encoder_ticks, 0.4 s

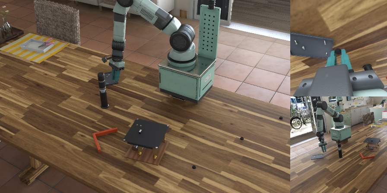R joints 77 50 -5 120 77 16 40, 111 -433 54, 21 -6 -98, 27 96 0, 18. Camera 1577 808 1263, -67 -47 -58, -55 83 -4
2921,2620,1995,3418,2921,2226,2508,18

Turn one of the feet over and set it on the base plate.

3214,2675,2079,3395,3110,2431,2178,12
